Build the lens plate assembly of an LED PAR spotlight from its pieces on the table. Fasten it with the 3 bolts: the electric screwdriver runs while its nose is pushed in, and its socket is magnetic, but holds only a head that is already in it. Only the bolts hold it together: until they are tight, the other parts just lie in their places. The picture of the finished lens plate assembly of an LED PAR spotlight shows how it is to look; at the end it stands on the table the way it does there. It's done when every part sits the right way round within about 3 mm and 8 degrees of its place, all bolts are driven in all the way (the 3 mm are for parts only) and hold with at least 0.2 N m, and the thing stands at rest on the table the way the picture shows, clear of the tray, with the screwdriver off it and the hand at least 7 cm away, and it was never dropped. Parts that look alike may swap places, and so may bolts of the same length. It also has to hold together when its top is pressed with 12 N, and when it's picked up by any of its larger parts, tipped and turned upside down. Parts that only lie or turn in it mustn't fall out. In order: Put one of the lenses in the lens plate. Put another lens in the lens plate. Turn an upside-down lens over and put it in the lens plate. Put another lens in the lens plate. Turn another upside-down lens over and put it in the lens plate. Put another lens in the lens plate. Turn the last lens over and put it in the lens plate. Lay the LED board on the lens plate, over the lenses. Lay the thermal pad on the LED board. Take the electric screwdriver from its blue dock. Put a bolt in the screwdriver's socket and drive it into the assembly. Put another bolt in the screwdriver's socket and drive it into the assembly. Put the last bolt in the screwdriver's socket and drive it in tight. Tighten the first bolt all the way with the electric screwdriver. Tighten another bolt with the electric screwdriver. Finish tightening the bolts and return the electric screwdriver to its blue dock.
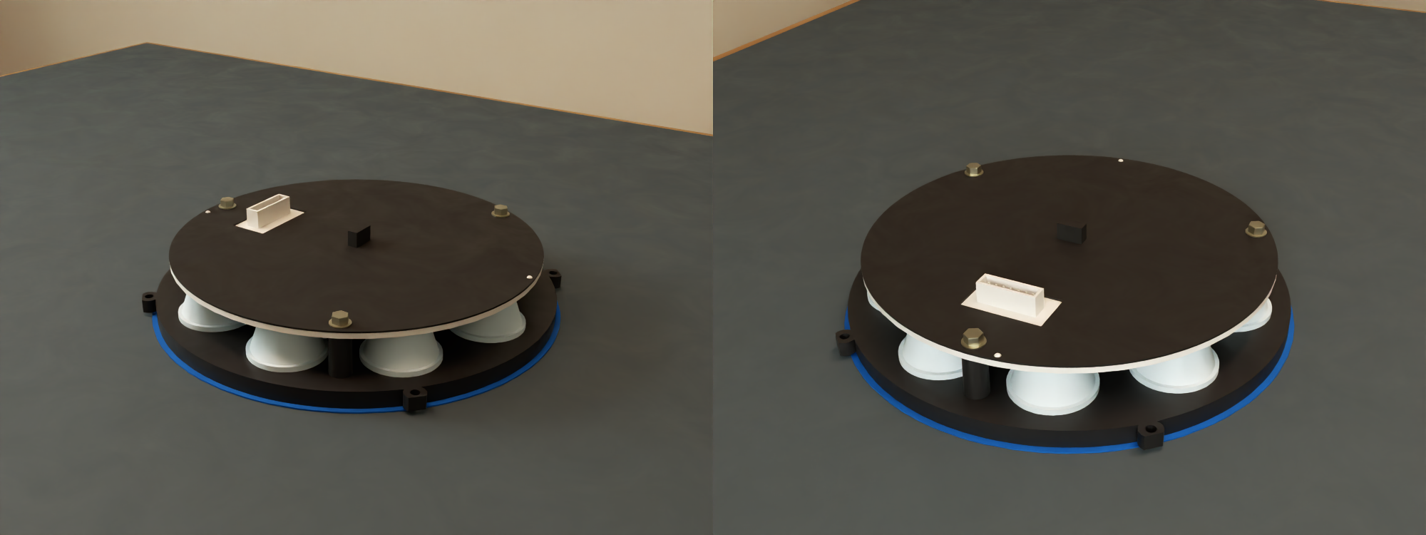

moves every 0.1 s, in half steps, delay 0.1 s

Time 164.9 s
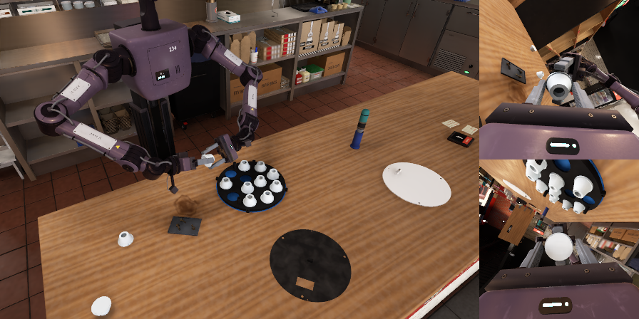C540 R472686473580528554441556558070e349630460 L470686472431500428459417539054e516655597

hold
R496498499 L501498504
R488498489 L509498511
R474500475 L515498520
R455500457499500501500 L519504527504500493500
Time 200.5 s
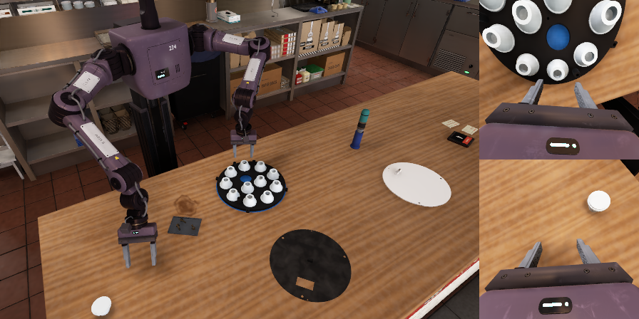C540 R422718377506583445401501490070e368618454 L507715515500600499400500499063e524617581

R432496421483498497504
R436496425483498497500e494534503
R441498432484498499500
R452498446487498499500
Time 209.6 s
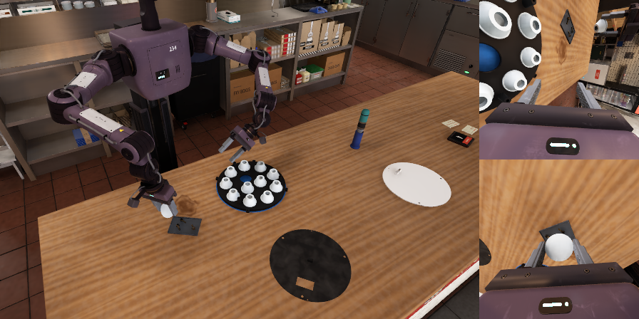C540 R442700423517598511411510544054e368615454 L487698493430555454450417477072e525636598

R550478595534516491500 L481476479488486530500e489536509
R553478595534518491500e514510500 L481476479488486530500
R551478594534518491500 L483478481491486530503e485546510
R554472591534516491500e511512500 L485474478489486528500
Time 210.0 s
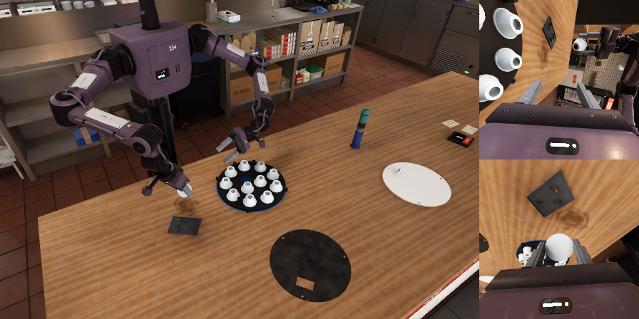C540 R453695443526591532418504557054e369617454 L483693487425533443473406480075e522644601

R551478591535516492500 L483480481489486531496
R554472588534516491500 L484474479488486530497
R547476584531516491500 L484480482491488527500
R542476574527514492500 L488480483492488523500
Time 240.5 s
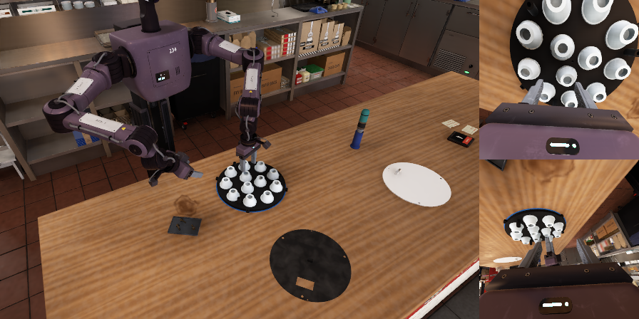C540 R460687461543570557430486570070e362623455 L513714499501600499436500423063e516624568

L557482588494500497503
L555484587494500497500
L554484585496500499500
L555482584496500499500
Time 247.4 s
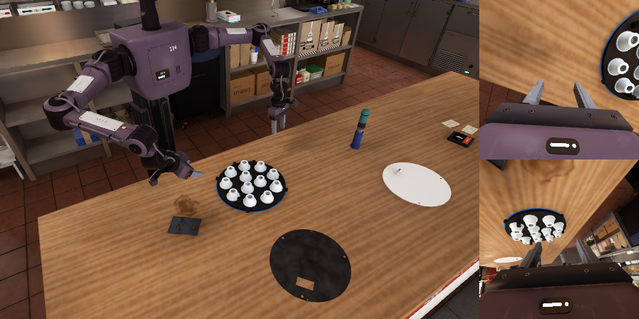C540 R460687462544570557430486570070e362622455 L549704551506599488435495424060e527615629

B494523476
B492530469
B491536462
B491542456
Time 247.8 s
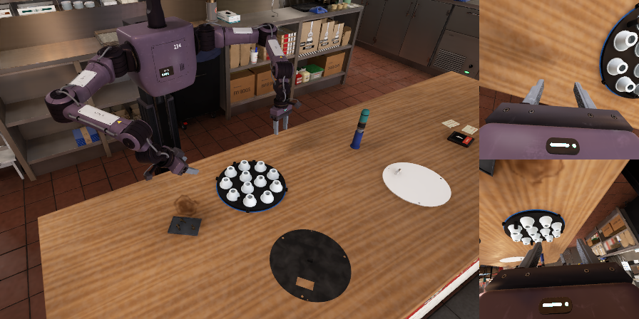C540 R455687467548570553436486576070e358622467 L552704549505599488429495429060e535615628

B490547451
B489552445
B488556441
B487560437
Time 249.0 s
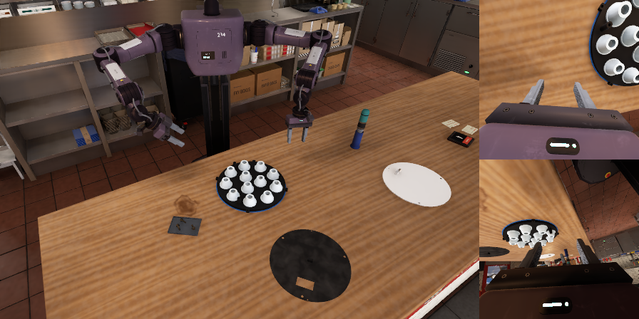C540 R442687512569570518489486598070e360622563 L568704527497599487402495480060e596615603

B487559438
B488556441
B489552445
B490547450
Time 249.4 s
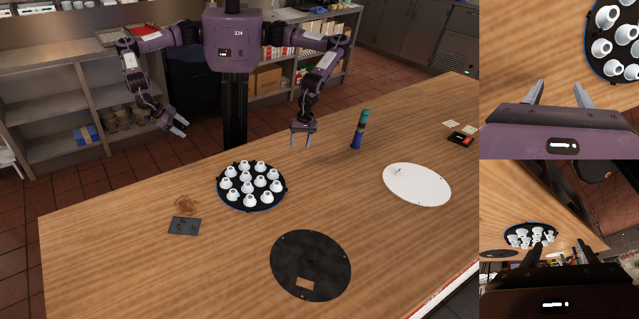C540 R444687528571570504508486599070e373622594 L570704518495599487400495499060e612615587

B491542456
B492536462
B493530468
B494523475
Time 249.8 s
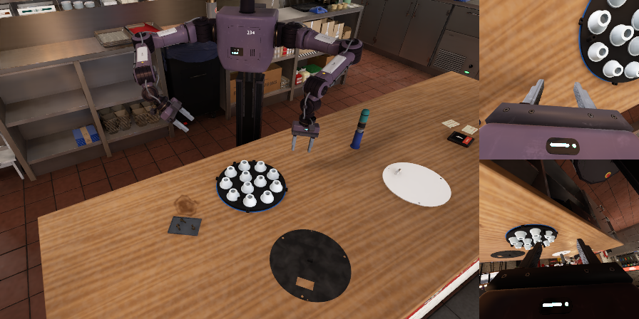C540 R446687538571570495521486597070e386622614 L570705511493599488401495512060e622615574

B495516482
B497509490
hold
hold
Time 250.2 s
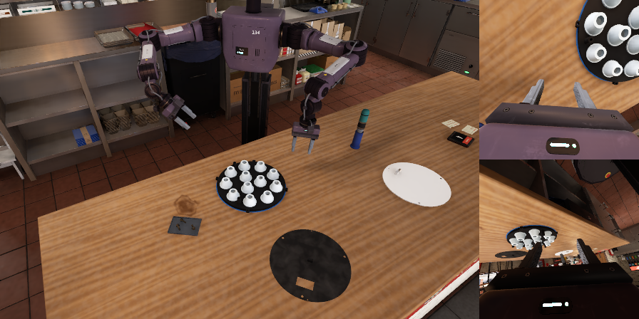C540 R448687541571570491525486596070e392622622 L570704509493599489402495517060e625615568

hold
hold
hold
hold
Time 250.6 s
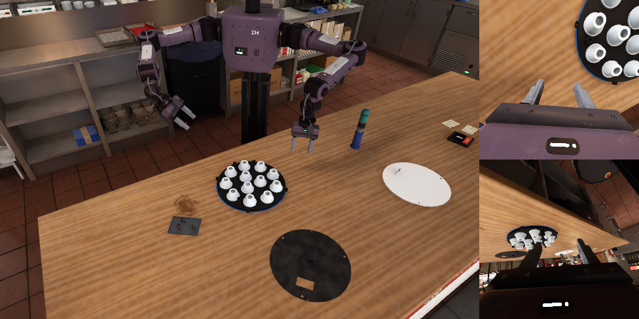C540 R447687541571570492525486596070e392622622 L570704509493599489402495517060e625615568

hold
hold
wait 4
L507500501500498500500
L521502501499496499500
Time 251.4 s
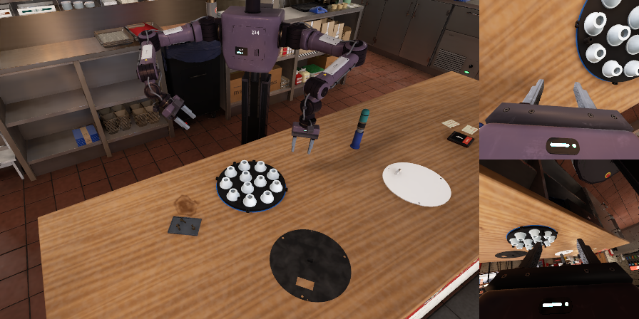C540 R447687541571570492525486596070e392622622 L570704509493599489402495517060e625615568

L542504499497490500500
L565508499496484499500
L585510498496482496500
L596512498496480496500
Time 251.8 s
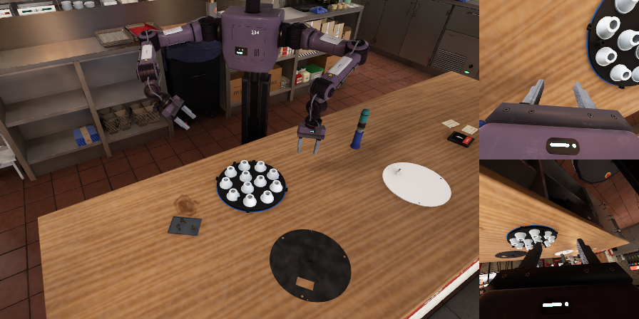C540 R447687541571570492525486596070e392622622 L579706509494599486401496509060e629616573

L599512495494478497500
L599512495494478497500
L599512495494478497500
L598512497494478497500
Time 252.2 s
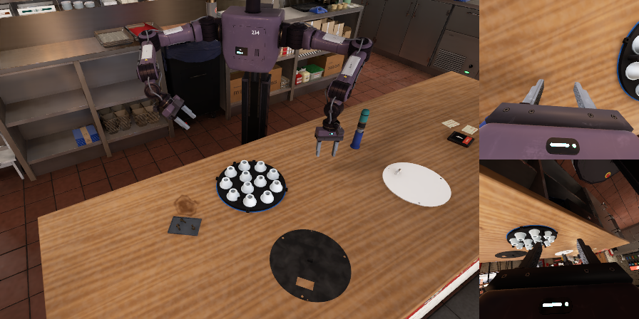C540 R447687541571570492525486596070e392622622 L600709507499598482400498493060e635617582

L598512497494478497500
L598512497494478497500
L598510497494476497500
L599512498494476494500
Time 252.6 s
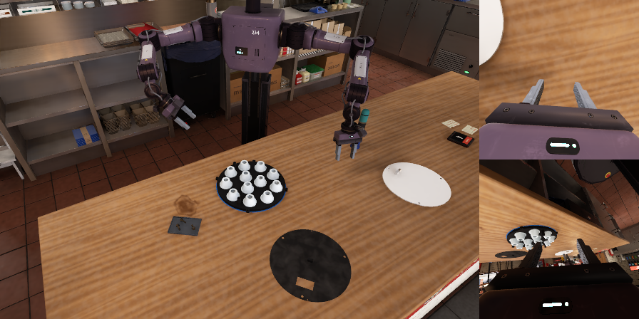C540 R447687541571570492525486596070e392622622 L622712506504598479403499477060e639617588

L599512498494478494500
L596512498494478497500
L598512497494478497500
L599512498494478497500
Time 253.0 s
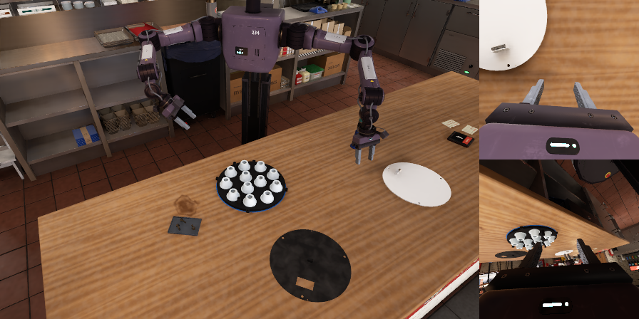C540 R447687541571570492525486596070e392622622 L644715505511597476408500460060e640617590

L599512498493478496500e491502480
L598512500494478494500
L593510498496478496500
L585510498494480497500
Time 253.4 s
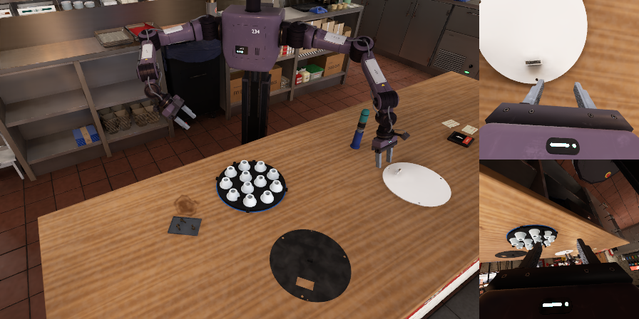C540 R447687541571570491525486596070e392621622 L667718504517595475417500445060e638618587

L569506497494484497500
L550504500497488497500
L527500504
L510496504499498499500
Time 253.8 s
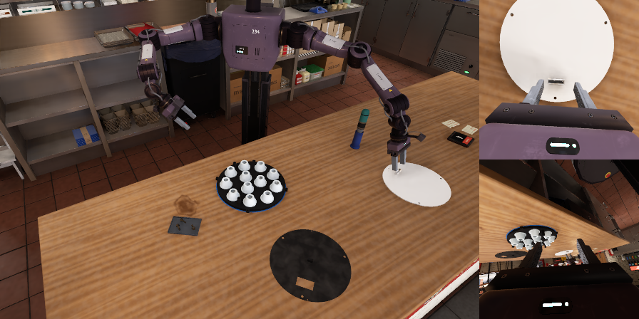C540 R447687541571570492525486596070e392621622 L683721503521594475424500435060e634623581

L500496503
hold
hold
hold
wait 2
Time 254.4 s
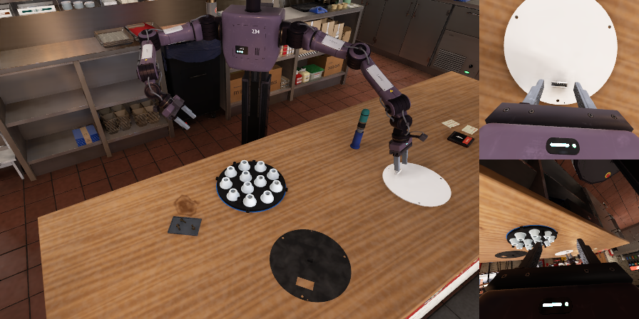C540 R447687541571570492525486596070e392621622 L684721503522594474425500434060e634623581

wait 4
L499500501
L497514503
L494526503
L497528503
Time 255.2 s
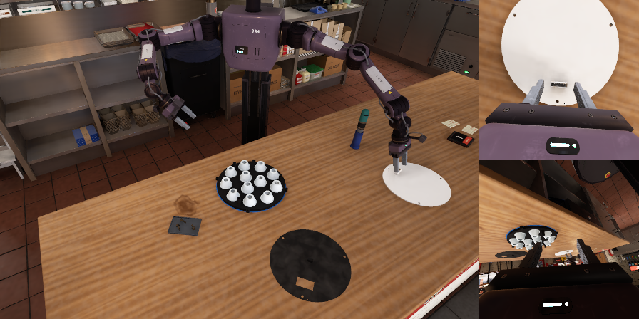C540 R447687541571570492525486596070e392621622 L684723503522594474425500434060e633624580

L497522503
L497514503
L497508503
hold
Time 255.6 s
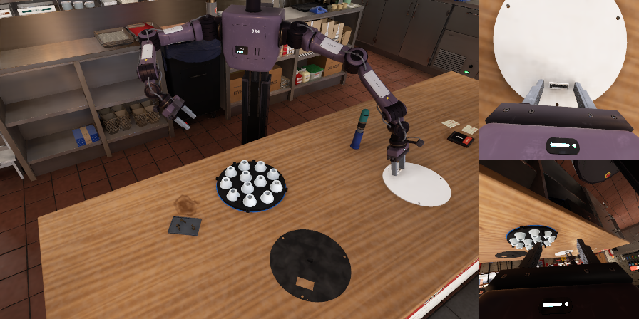C540 R447687541571570492525486596070e392621622 L683728503522594474425500434060e631627578

hold
L500496503500500500460
L500496503500500500460
L497498503500500500460
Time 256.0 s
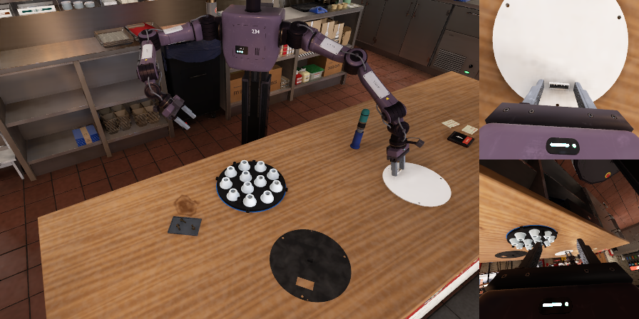C540 R447687541571570492525486596070e392621622 L684728503522594474425500434060e631628578

hold
L497496503500500500460
L497496503500500500460
hold
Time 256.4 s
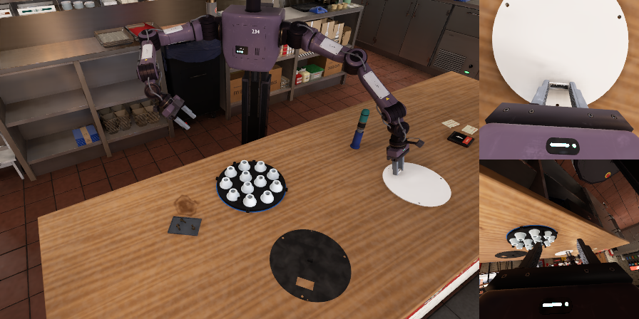C540 R447687541571570492525486596070e392621622 L684729503522594475425500434039e631628577

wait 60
L497490503
L497476503
L500462503
L500458503
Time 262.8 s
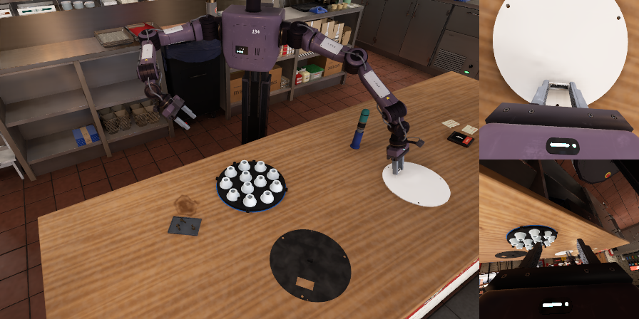C540 R447687541571570492525486596070e392621622 L683727503522594475425500434040e631627578

L500466503
L500482503
hold
L499496501497500497500
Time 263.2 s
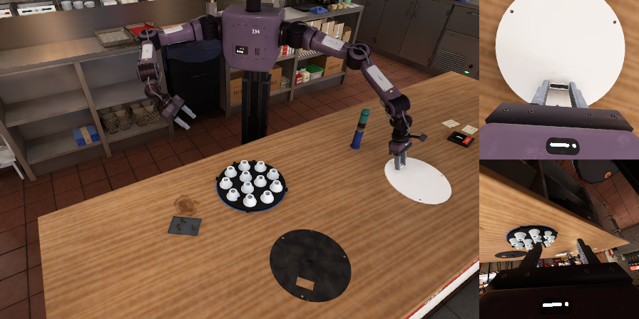C540 R447687541571570491525486596070e392621622 L684721503522594475425500434039e634623580

hold
hold
hold
hold
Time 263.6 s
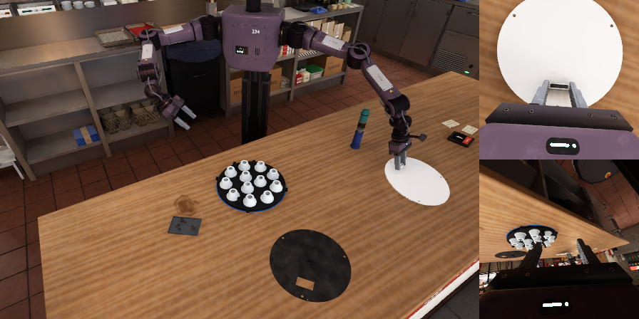C540 R447687541571570492525486596070e392621622 L684721503522594474425500434039e634623581

hold
L497496503
hold
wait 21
L499496501500500500500
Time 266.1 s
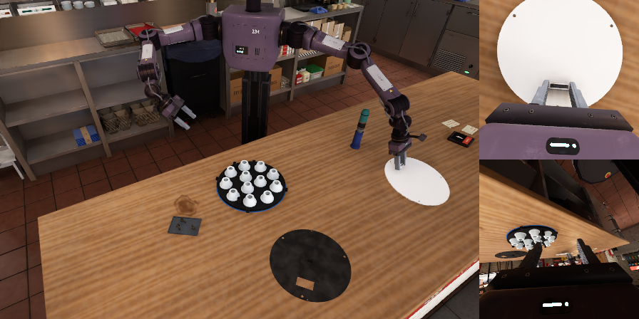C540 R447687541571570492525486596070e392621622 L684721503522594474425500434039e634623581

hold
hold
hold
hold
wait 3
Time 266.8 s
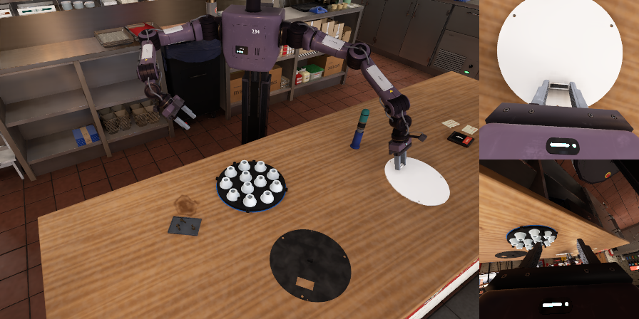C540 R447687541571570492525486596070e392621622 L684721503522594474425500434039e634623581

hold
L497504503
L499514504
L499520504
L497522503
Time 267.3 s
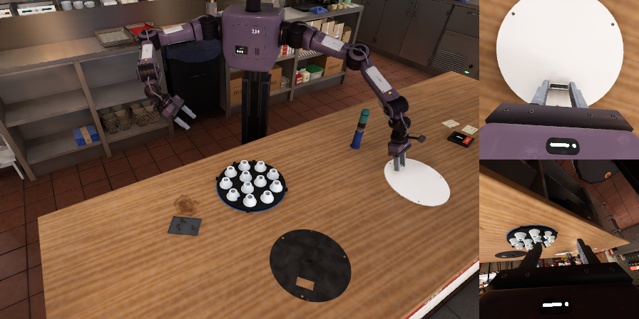C540 R447687541571570492525486596070e392621622 L684723503523594474425500434040e634624580

L497518503
L497510503
L499506501
L499504501
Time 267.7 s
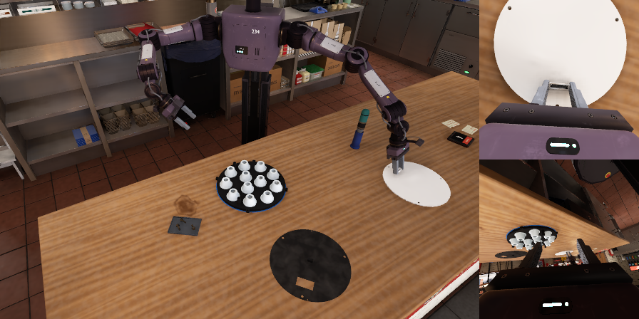C540 R447687541571570492525486596070e392621622 L684727503523594474425500434039e632627579

L497502503
hold
L499498504
hold
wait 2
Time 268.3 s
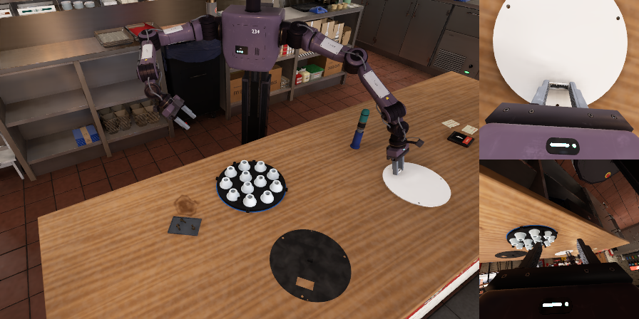C540 R447687541571570492525486596070e392621622 L684728503523594474425500434039e631628578

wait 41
L497498503500500500518
hold
hold
hold
hold
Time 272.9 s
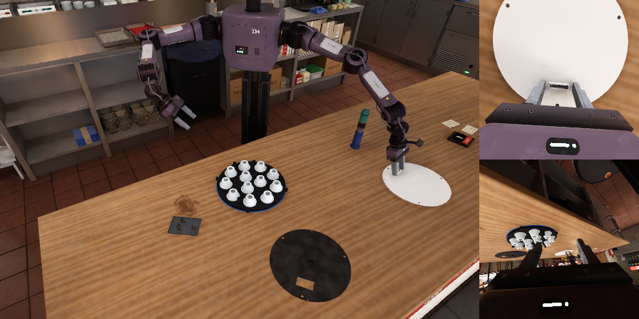C540 R447687541571570492525486596070e392621622 L684728503522594474425500434057e631628578

hold
L499494504
L499482504
L496466501
